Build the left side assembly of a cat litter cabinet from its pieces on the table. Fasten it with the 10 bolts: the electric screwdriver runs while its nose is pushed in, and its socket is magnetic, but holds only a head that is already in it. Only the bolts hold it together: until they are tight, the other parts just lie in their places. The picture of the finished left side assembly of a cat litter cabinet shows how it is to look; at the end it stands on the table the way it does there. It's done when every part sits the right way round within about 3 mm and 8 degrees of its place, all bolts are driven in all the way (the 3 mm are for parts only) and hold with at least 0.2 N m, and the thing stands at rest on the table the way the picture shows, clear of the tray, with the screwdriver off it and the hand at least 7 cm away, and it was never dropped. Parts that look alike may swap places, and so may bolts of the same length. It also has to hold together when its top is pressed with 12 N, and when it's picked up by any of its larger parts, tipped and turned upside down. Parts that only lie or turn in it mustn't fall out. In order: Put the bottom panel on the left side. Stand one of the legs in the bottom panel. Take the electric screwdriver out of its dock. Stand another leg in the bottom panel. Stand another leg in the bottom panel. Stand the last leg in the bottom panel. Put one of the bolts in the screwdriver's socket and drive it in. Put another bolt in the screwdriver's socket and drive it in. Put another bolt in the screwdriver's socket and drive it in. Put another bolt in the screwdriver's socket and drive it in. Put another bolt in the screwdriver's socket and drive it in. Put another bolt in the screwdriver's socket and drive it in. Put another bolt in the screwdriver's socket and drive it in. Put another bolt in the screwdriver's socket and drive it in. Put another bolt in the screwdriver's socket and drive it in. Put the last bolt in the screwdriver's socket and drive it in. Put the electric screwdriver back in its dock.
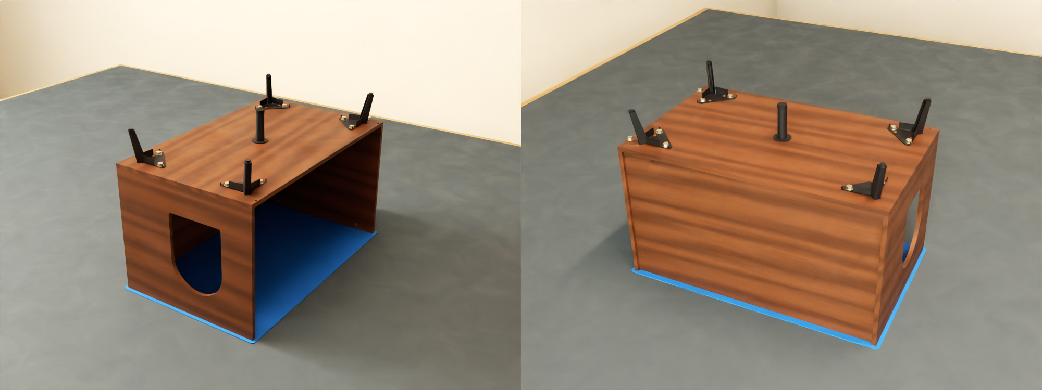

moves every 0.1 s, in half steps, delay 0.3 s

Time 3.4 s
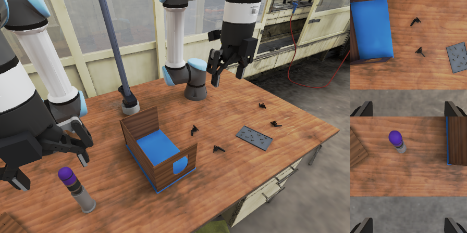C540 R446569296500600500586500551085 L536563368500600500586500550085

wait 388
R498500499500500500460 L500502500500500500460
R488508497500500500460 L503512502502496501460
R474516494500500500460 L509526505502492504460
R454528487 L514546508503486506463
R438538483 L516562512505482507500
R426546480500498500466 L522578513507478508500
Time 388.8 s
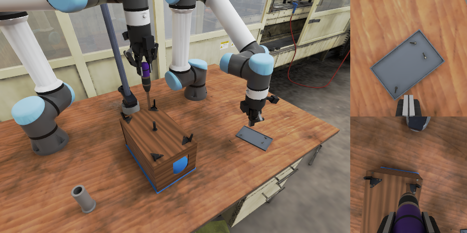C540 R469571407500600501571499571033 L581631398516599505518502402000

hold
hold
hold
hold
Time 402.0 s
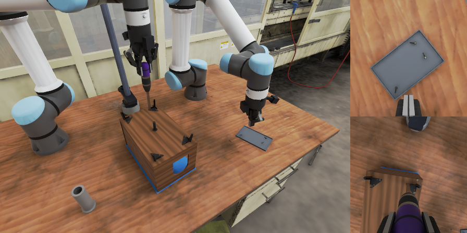C540 R469571407500600501571499571033 L581631398516599505518502402000

hold
hold
hold
hold
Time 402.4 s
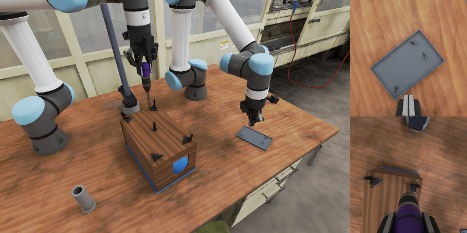C540 R469571407500600501571499571033 L581631398516599505518502402000

hold
hold
hold
hold
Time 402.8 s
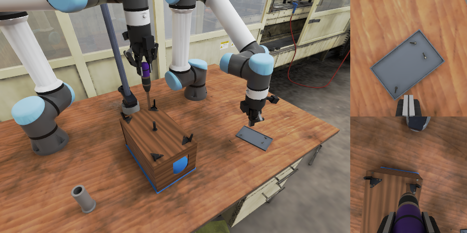C540 R469571407500600501571499571033 L581631398516599505518502402000

hold
hold
hold
hold
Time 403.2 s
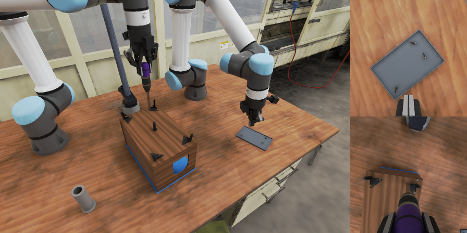C540 R469571407500600501571499571033 L581631398516599505518502402000

hold
hold
hold
hold
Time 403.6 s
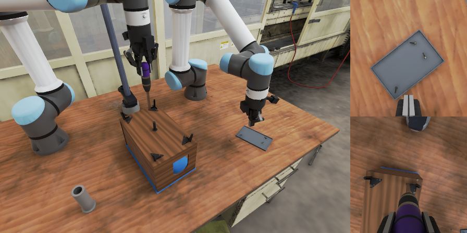C540 R469571407500600501571499571033 L581631398516599505518502402000

hold
hold
hold
hold
